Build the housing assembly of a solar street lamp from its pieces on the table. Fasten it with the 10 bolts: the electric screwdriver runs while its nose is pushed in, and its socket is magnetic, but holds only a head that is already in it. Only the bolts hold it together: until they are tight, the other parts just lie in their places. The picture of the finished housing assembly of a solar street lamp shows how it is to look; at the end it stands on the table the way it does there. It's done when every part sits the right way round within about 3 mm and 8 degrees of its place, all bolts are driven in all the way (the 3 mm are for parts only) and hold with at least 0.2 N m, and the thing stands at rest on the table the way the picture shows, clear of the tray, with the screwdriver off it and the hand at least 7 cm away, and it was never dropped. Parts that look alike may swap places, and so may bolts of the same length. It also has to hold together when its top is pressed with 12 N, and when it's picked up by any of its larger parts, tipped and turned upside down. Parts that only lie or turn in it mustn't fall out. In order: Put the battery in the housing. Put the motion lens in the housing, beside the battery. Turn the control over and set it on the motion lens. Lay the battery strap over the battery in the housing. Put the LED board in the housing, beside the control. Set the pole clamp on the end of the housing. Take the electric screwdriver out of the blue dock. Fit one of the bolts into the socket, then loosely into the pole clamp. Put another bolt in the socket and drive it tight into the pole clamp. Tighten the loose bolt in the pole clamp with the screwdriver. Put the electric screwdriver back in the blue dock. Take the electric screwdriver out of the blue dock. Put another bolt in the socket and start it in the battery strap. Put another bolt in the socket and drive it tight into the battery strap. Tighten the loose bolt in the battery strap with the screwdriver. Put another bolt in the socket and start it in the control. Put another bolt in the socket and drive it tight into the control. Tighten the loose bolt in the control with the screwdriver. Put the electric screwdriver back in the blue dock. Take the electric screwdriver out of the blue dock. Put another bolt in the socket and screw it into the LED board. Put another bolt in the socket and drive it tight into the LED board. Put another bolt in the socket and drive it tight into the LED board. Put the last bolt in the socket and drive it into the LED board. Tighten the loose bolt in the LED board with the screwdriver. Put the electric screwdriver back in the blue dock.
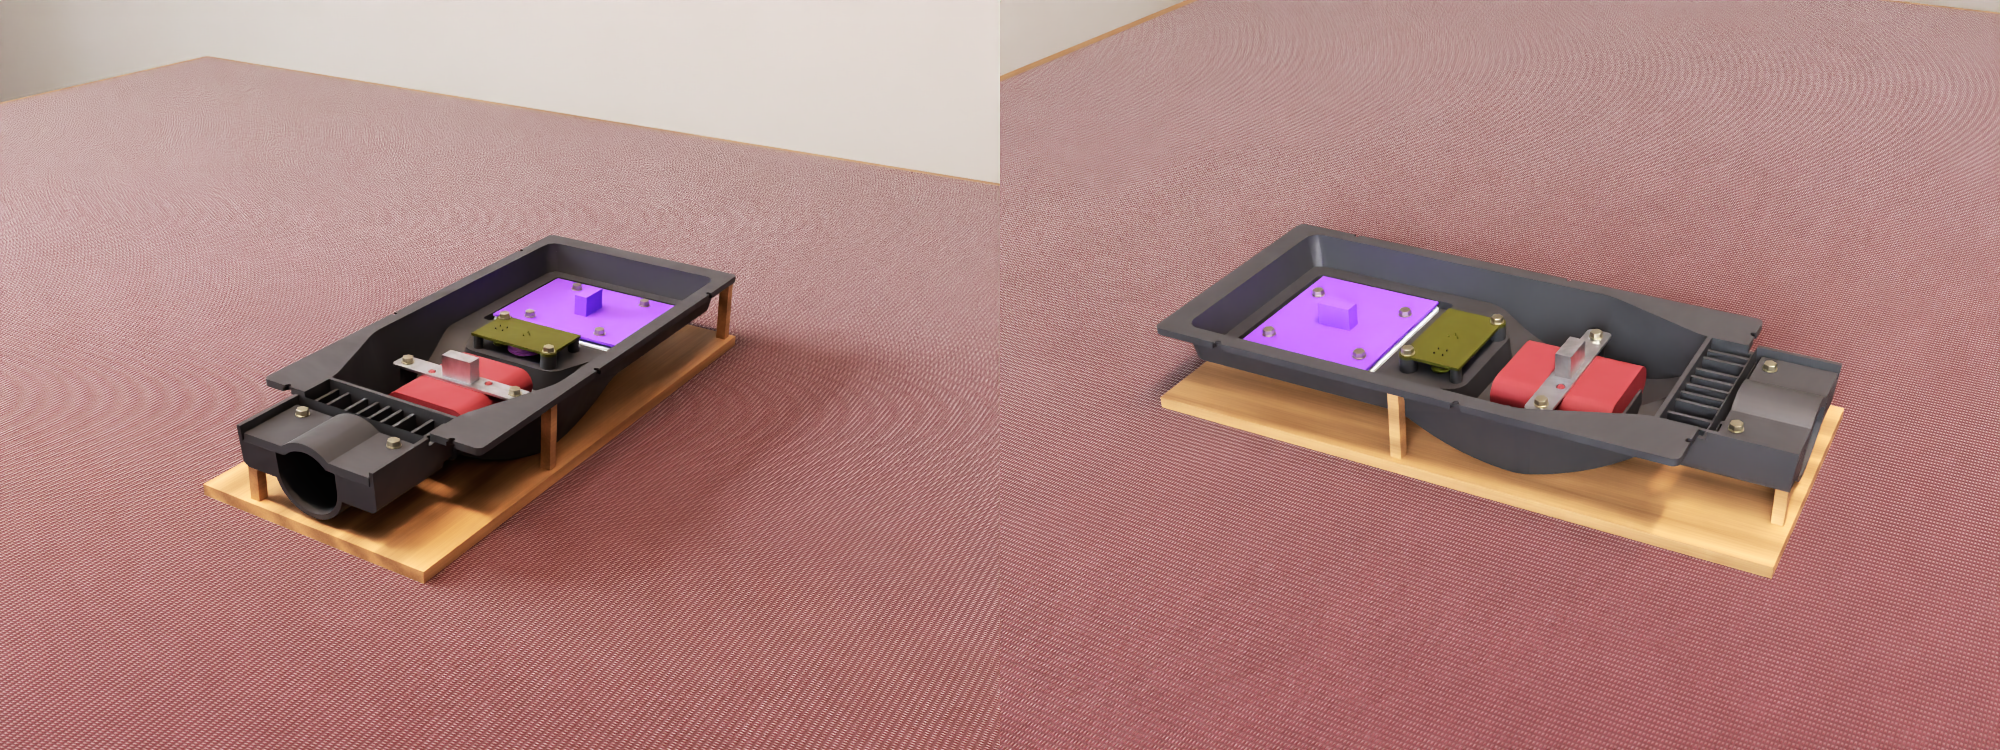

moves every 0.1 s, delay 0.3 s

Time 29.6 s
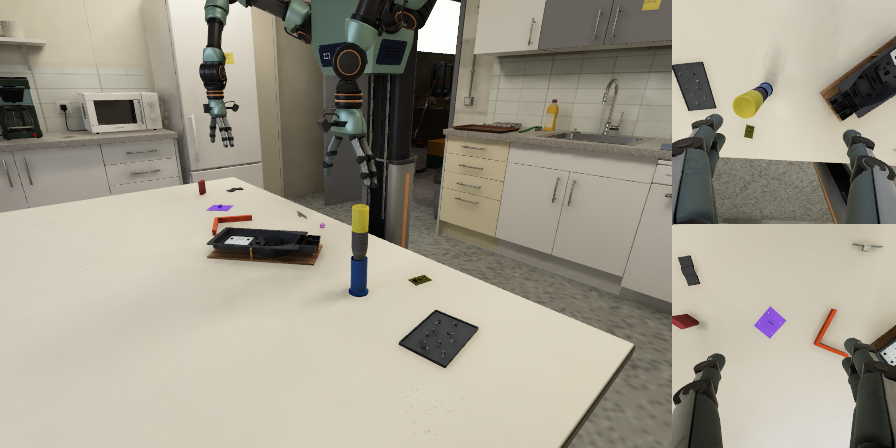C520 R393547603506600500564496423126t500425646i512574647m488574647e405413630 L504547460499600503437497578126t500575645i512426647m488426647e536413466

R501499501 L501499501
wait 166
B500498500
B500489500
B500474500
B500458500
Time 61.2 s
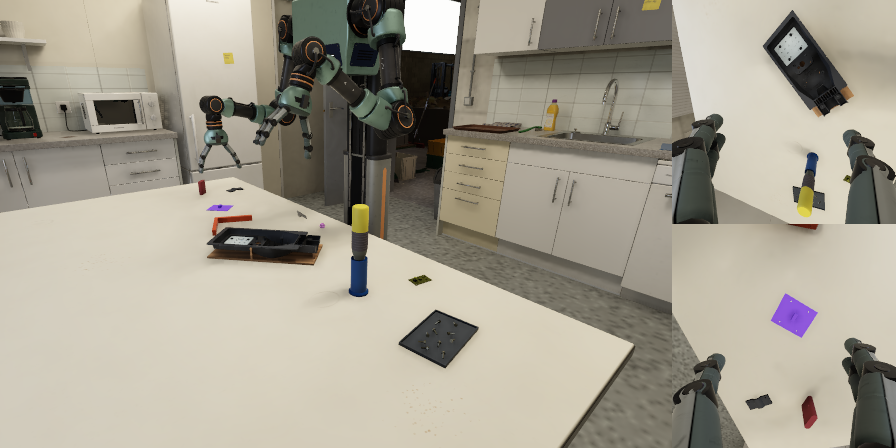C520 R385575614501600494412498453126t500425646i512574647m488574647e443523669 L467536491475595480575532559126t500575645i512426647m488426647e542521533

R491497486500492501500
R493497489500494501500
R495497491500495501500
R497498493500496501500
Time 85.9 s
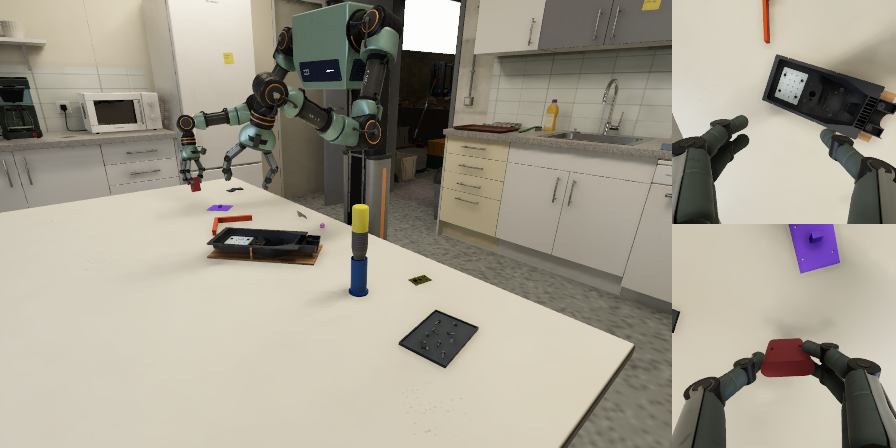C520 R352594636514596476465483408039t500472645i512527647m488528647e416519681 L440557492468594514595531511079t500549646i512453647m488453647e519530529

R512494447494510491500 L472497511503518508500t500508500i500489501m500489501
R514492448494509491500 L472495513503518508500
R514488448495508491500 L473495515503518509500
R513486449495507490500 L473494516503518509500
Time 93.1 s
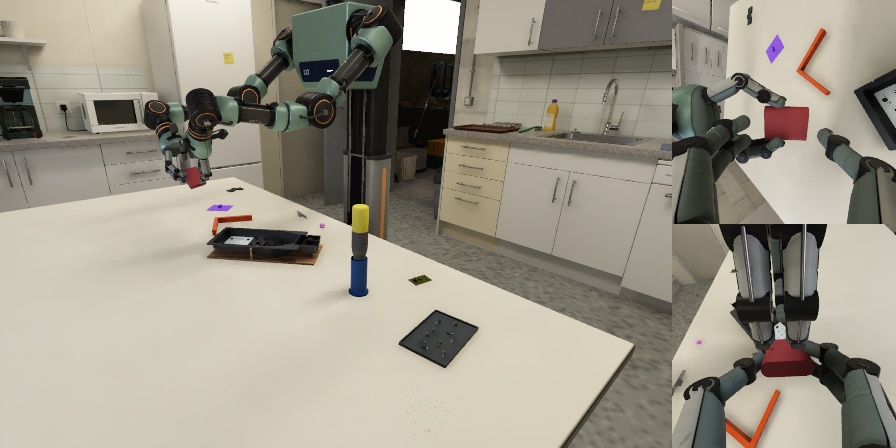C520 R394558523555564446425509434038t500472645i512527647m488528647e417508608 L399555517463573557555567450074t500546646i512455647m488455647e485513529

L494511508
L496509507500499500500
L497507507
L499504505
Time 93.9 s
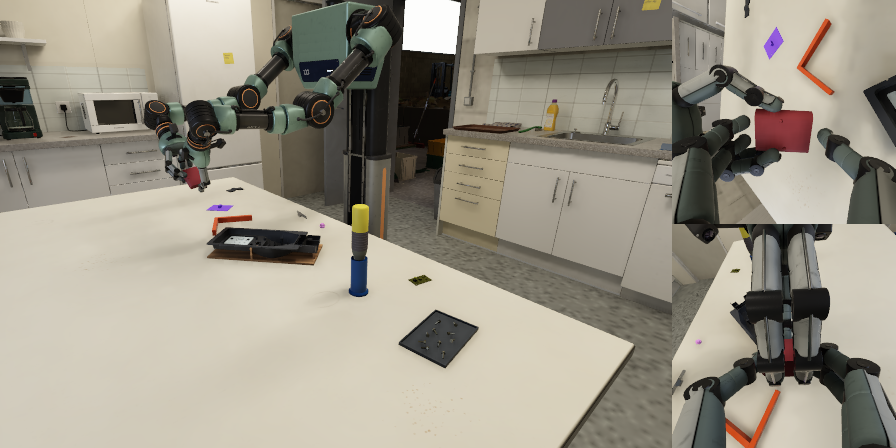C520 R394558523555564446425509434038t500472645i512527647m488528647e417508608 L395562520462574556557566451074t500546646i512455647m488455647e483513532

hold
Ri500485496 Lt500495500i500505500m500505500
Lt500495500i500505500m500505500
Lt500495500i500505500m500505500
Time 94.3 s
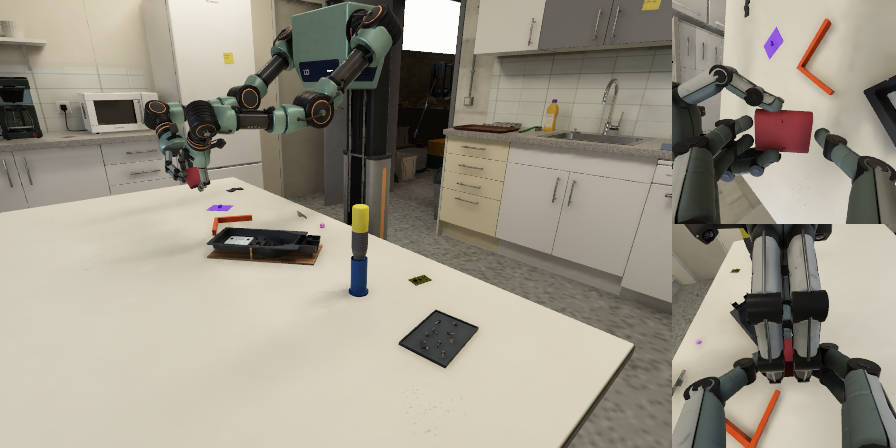C520 R394558523555564446425509434038t500472645i512527646m488528646e417508608 L395562520462574556557566451065t500542646i512459647m488459647e483513532

Lt500495500i500500499m500500499
L501499501t500499500i500501500m500501500
Lt500492498i500507499m500507499
Lt500485496i500514498m500514498
Lt500480495i500517497m500517497
hold
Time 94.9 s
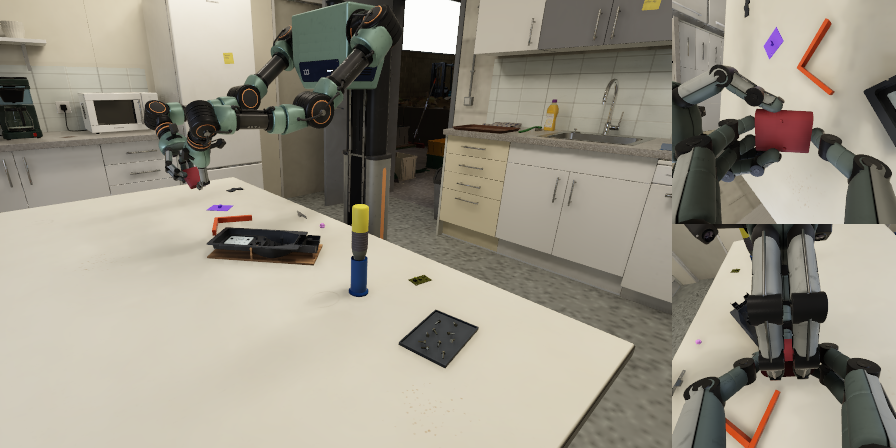C520 R394558523555564446425509434038t500472645i512527646m488528646e417508608 L395562520462574556557566451058t500537646i512462647m488462647e483513532

Lt500480495i500517497m500517497
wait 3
Rt500516495i500487496m500485496
Rt500507499i500495499m500494499
Rt500499500i500501500m500501500
Rt500498500i500502500m500502500
R502499501t500497500i500503500m500503500
Rt500497500i500504500m500504500
Rt500492500i500509500m500509500
Ri500510500m500509500
Ri500506500m500505500
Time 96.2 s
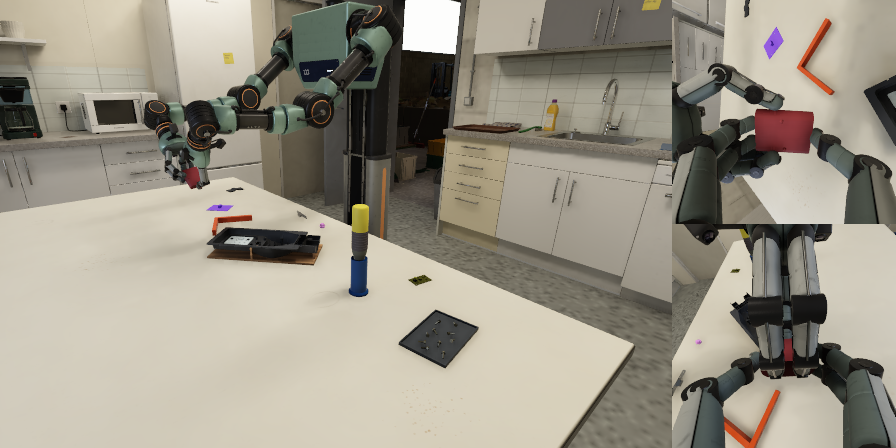C520 R394558523555564446425509434045t500469645i512530647m488531647e417508608 L395562520462574556557566451054t500535645i512464647m488464647e483513532

Ri500502500m500501500
R501498502
R498494504
R494490507
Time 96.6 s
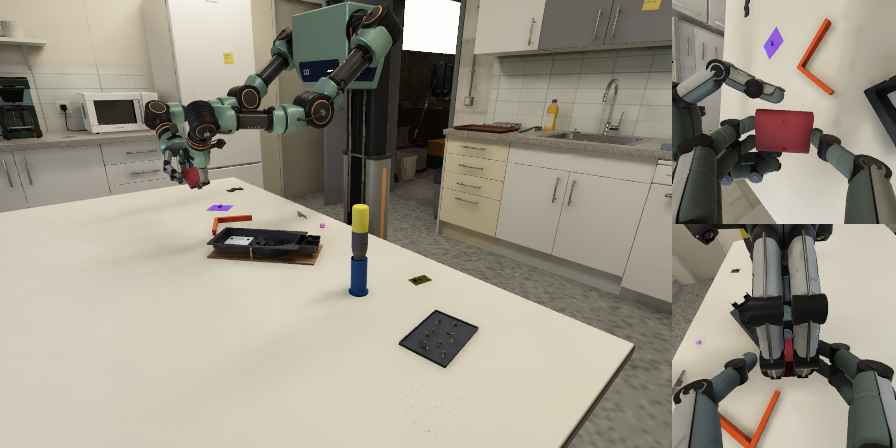C520 R394558522555564446425509434060t500462645i512539647m488539647e417508608 L395562520462574556557566451054t500535645i512464647m488464647e483513532

R492488508
R492488508
R496492506
hold
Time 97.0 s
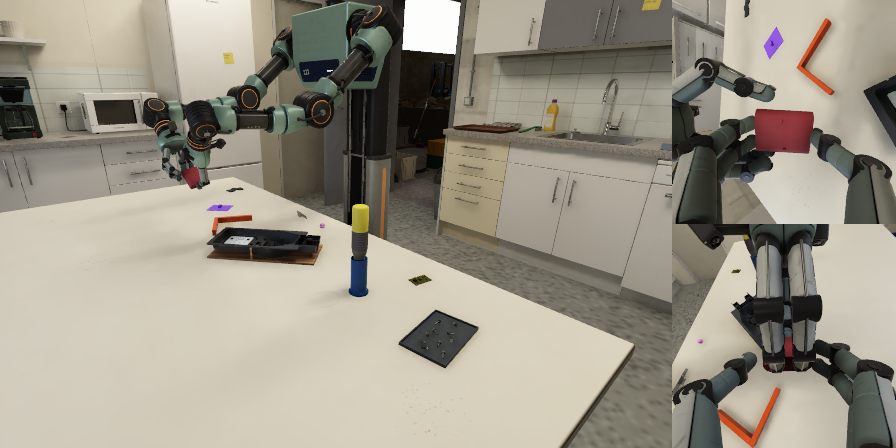C520 R393556524555564446425509434060t500461645i512538647m488539647e416508608 L395562520462574556557566451054t500535645i512464647m488464647e483513532

hold
R501499501
hold
hold
hold
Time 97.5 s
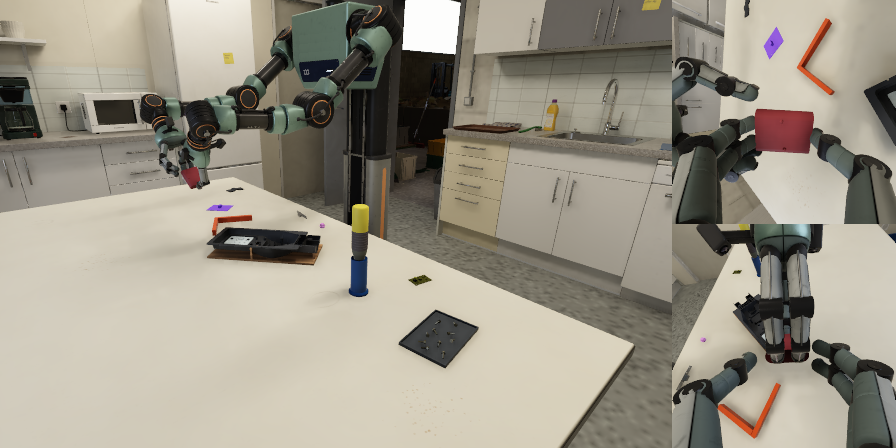C520 R391554526555564446425509434060t500461645i512538647m488539647e415508610 L395562520462574556557566451054t500535645i512464647m488464647e483513532

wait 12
R500497502 L502498500
R495491506 L506493495499499499500
R488486513 L513491489499498498500
R483492523502500503500 L522503486497496494500
R482504531505501506500 L530519487495493491500
R485519537507501508500 L536529487493490488500
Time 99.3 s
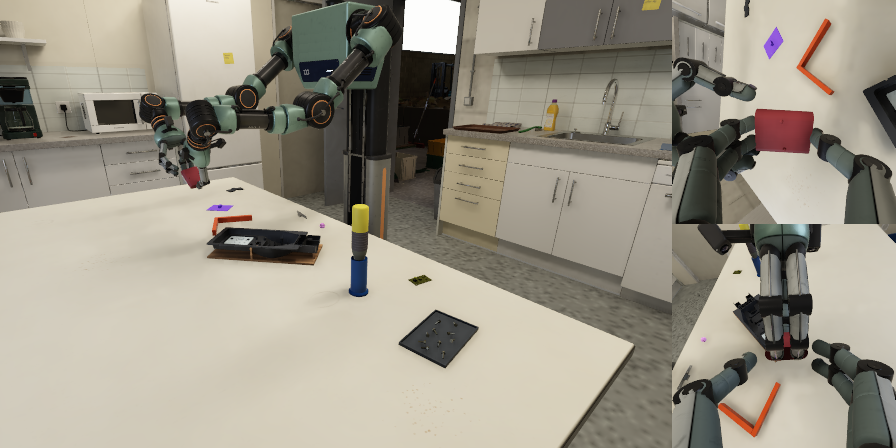C520 R390553526555564446425509434060t500461645i512538647m488539647e414508610 L396561520462574555557566451054t500535645i512464647m488464647e484513532

R491529538507501510500 L538531487492489488500
R494534540508501511500 L541531488491489487500
R495532539509501511500 L540528490491489487500
R495531541510501511500 L542527490491489487500
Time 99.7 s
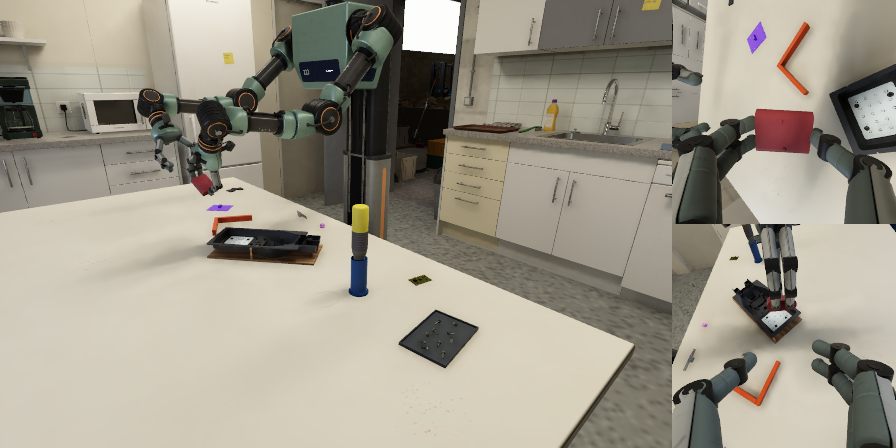C520 R383553536551569449424507435060t500461645i512538647m488539647e413511616 L405565514465580549566558452054t500535645i512464647m488464647e491519533

R495528541510501511500 L541523490491489488500
R496525544510501511500 L544521489491488488500
R497522546510500511500 L544517490490488489500
R499520548511500512500 L546515491490488489500
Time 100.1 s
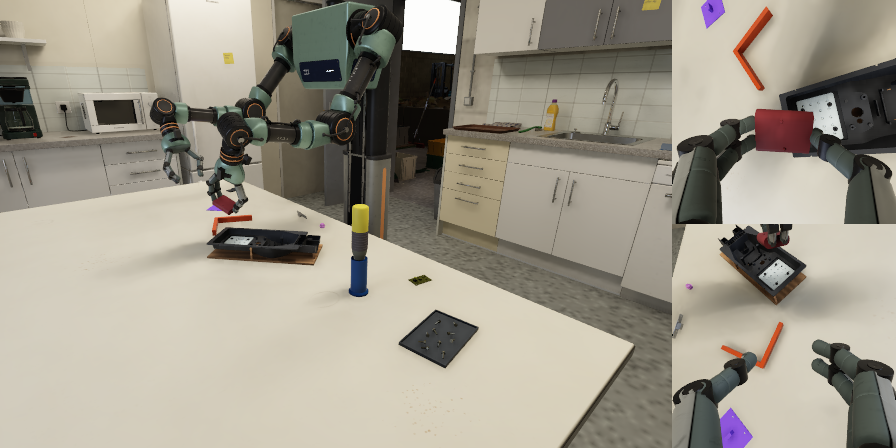C520 R379569554537583458422503437060t500461645i512538647m488539647e419521625 L423580508475592531584536459054t500535645i512464647m488464647e500527538

R499518549511499512500 L546512492490489490500
R501516549511499512500 L544509492490489490500
R502514548511499512500 L539506494491490491500
R503509545511499511500 L527508496493493494500
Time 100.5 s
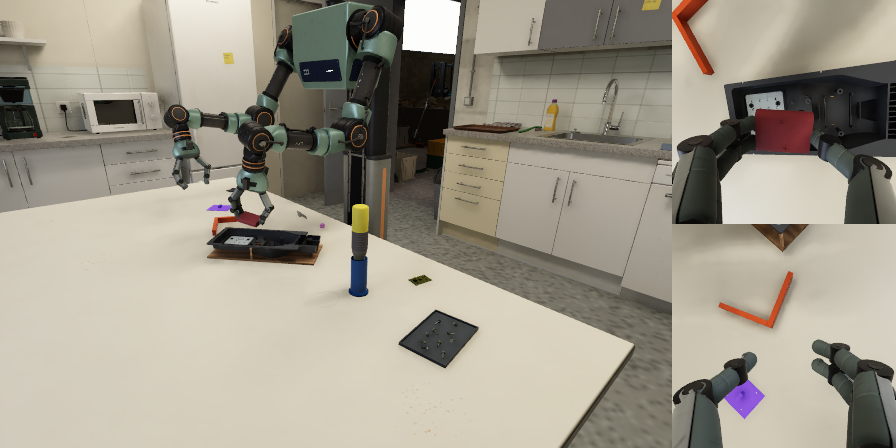C520 R377580573523593471422500438060t500461645i512538647m488539647e426528636 L442588502487598515594517471054t500535645i512464647m488464647e511533543

R503505540510499509500 L516512498496496496500
R502502530507499507500 L506513500498498498500
R503501520505500504500 L502511500
R502500510503500502500 L500506501
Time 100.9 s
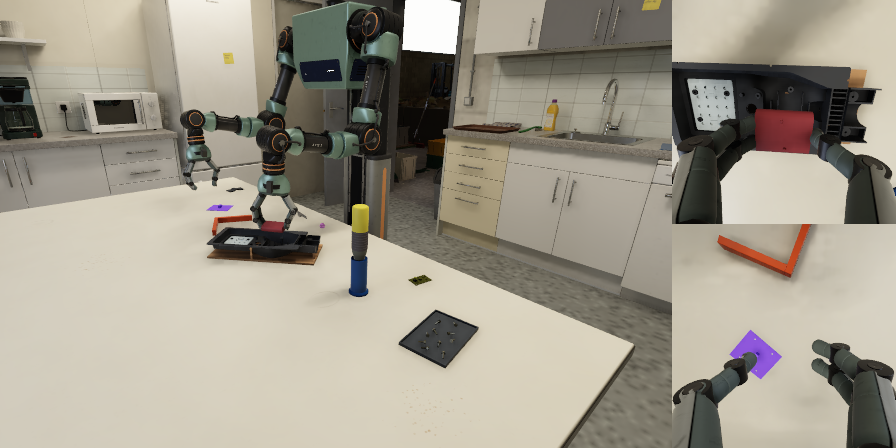C520 R377586593507599486423497437060t500461645i512538647m488539647e434534648 L458592499497600501598503483054t500535645i512464647m488464647e521536548

hold
R501499501
L501499500
hold
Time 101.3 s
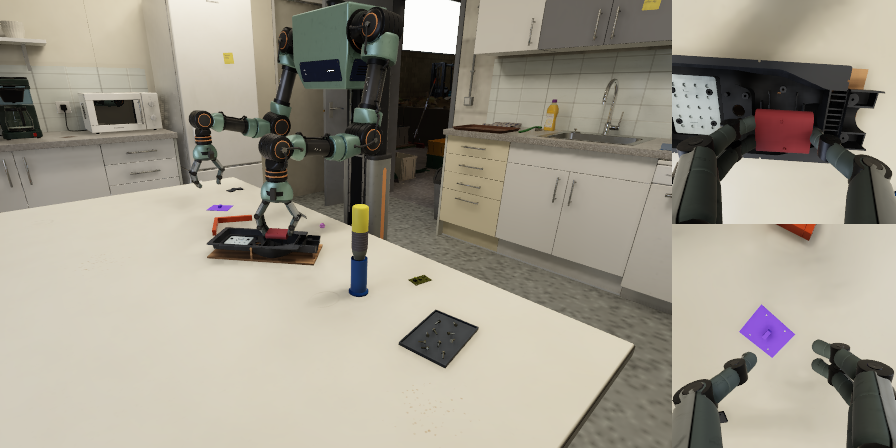C520 R378587603500600494423496436060t500461645i512538647m488539647e438535653 L459596499499600500599501485054t500535645i512464647m488464647e521536549

hold
hold
hold
hold
hold
L501499501
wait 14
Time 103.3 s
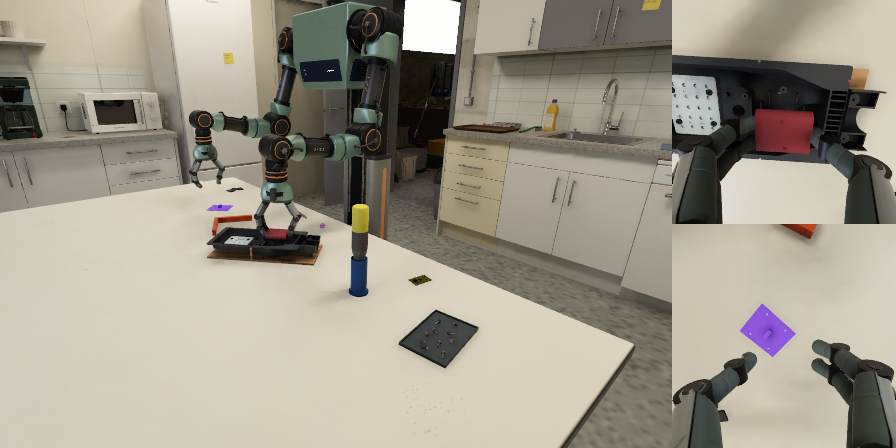C520 R378587603500600494423496436060t500461645i512538647m488539647e438535653 L459596499499600500599501485054t500535645i512464647m488464647e521536549

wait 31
L501498501
L500495505
L500493509499501499500
L500499508
L500507505
L501508501
hold
